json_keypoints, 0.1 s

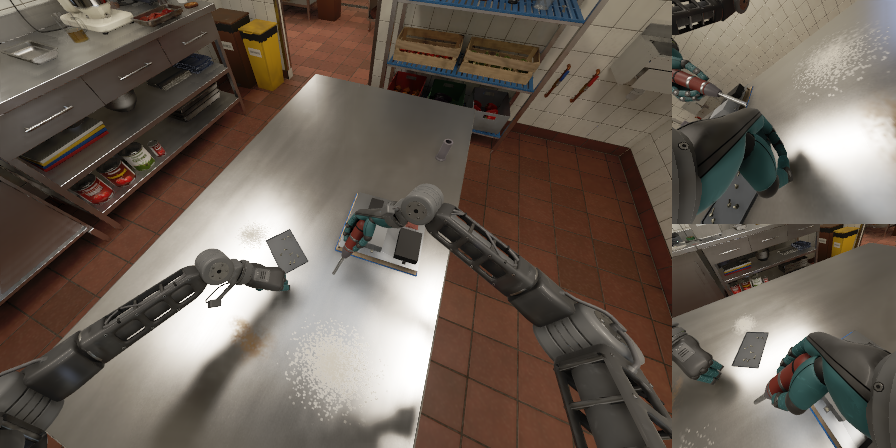R 513 -43 916, -48 43 -77, 86 42 -30, 27, tips 15 26 124, 24 67 125, 6 68 126, -11 43 56. L 421 184 776, 10 -2 -100, 2 100 -2, 0, tips 18 -39 106, 19 -52 108, 6 -44 69, -10 -42 61. Base. Head 1 58. Camera 228 1 1477, 52 1 -85, 1 -100 0
{"right": {"points": [570.1, -93.9, 1008.6, 492.6, -52.5, 923.6, 532.8, -32.9, 909.4], "thumb": [14.8, 25.9, 124.3], "index": [23.8, 67.5, 125.2], "middle": [6.2, 68.3, 125.6], "ring": [-10.5, 43.0, 55.7]}, "left": {"points": [409.2, 187.2, 895.4, 420.9, 194.2, 775.8, 420.5, 174.2, 776.2], "thumb": [17.8, -39.3, 106.2], "index": [19.1, -52.2, 108.0], "middle": [6.4, -43.5, 68.6], "ring": [-10.1, -41.5, 60.9]}, "base": [0.0, 0.0, 0.000], "head": [0.012, 1.020]}

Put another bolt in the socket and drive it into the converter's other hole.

{"right": {"points": [570.6, -79.6, 980.4, 490.0, -27.3, 906.9, 515.6, -12.2, 896.2], "thumb": [18.4, 56.9, 112.3], "index": [21.4, 51.0, 119.8], "middle": [5.4, 54.0, 119.7], "ring": [-10.5, 42.9, 55.7]}, "left": {"points": [387.8, 184.0, 895.1, 401.6, 189.0, 775.6, 397.8, 169.4, 776.0], "thumb": [18.4, -40.6, 105.2], "index": [19.4, -50.3, 107.1], "middle": [6.4, -43.6, 68.9], "ring": [-10.0, -41.5, 61.0]}, "base": [0.1, 0.0, 0.000], "head": [0.013, 1.020]}
